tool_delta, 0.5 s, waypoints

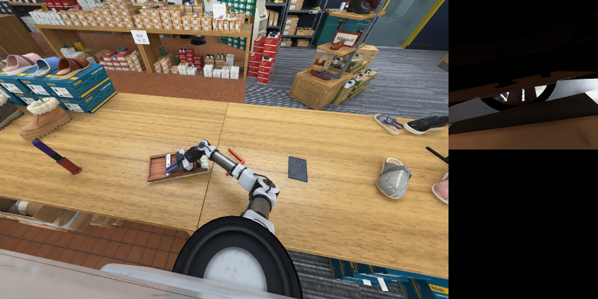R -289 662 417, -85 39 -36, 40 3 -92, 6. Base. Head 9 50. Camera 706, 0 77 64, 100 0 0

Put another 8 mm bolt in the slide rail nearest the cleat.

R500500500500500500515 B500500500
